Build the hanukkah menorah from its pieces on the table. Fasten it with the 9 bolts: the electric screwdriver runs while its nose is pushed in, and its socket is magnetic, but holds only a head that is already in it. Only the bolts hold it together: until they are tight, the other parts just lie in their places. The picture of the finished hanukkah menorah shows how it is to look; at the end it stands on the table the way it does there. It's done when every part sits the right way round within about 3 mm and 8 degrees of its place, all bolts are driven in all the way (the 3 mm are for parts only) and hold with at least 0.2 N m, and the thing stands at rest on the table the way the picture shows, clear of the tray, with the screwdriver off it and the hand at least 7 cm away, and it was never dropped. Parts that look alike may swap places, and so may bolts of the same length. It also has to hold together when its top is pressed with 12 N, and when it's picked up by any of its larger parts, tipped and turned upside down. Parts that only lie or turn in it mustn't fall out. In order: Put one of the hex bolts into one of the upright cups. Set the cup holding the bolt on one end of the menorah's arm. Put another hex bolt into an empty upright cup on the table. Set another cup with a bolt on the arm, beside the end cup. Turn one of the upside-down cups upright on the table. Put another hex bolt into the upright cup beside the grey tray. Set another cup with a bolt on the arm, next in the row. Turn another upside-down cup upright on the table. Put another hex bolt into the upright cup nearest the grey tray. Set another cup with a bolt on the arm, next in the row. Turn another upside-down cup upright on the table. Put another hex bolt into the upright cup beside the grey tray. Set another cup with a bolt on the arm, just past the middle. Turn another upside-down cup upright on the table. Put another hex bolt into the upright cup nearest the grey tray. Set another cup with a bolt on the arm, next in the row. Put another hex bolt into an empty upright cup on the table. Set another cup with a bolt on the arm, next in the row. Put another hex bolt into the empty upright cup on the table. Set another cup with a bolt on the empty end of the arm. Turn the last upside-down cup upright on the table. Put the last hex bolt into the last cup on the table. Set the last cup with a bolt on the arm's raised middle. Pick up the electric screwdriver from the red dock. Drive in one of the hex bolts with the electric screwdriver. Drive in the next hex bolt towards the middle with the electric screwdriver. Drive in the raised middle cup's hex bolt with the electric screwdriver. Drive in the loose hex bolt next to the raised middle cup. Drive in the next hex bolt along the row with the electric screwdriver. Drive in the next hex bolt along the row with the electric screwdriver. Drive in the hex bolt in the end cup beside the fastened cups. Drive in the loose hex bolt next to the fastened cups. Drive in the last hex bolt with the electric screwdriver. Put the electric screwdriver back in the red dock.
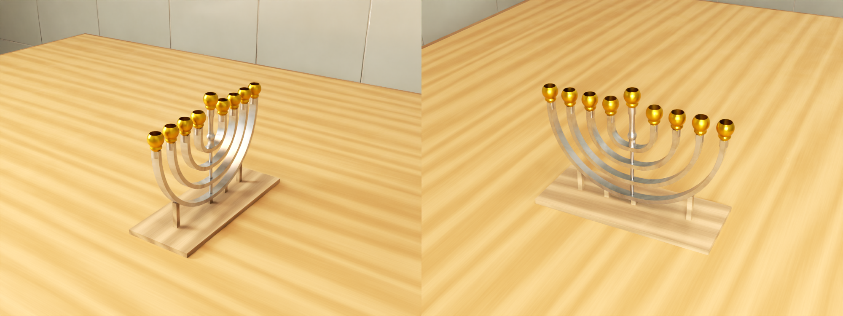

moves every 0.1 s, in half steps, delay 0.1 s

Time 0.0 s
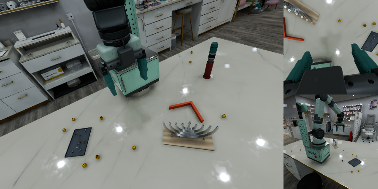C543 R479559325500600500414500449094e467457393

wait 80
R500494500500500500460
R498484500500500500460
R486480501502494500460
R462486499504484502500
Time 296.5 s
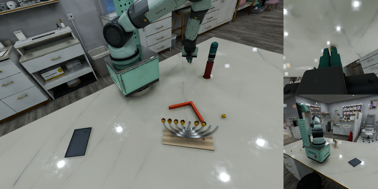C543 R570629464521587545409501540006e544509392

R514518529504494498500
R507516513
hold
hold
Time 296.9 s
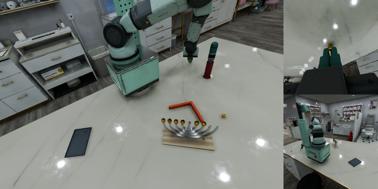C543 R572632470519585548407501536006e548515396

hold
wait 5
R502502504502500500500
R505504512
R507506517
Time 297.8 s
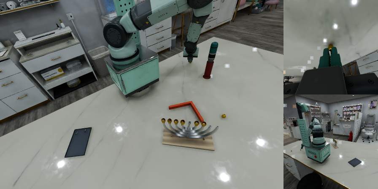C543 R573632470520585549407501537006e548516395

R507508517
R505512512
R504516506
R500516502
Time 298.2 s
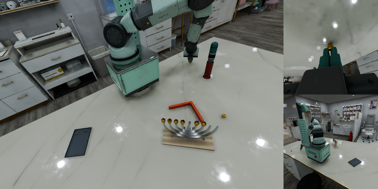C543 R574634473519585549407500537006e549518398

R500514500
R500508500
R500504500
hold
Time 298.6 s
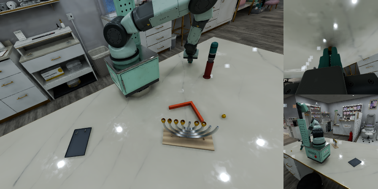C543 R574637473519585549407500536006e550521398

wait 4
R500500500500500500520
hold
hold
hold
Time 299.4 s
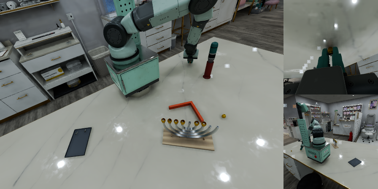C543 R574637473520585549407500537019e550521398

hold
hold
hold
R504504506
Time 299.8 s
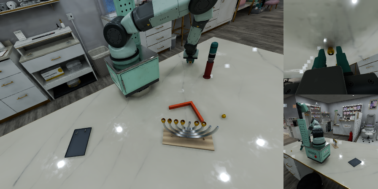C543 R574637473520585549407500537026e550521398

R505508512
R505510514
R505510510500500500488
R504506506
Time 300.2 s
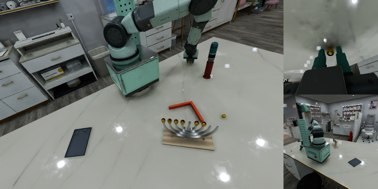C543 R575639476519585549407500536026e551522400

R502502502
hold
hold
R500496500
R500490500
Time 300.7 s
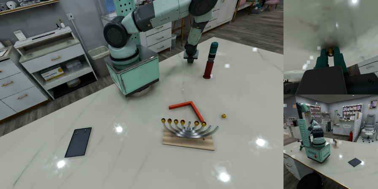C543 R575639476519585549407500537017e551523401

R500484500
R500482500
hold
hold
